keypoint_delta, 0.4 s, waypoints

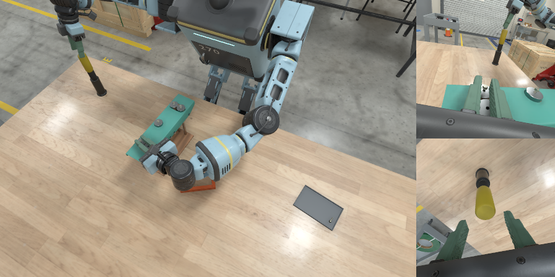R -543 653 854, -16 98 -15, 68 0 -74, 58. L -239 705 449, -72 15 67, 68 1 73, 14. Base. Camera 901, -2 84 54, 100 2 0

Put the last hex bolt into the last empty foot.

R500500500 L502498499506500507493500493 B500500500
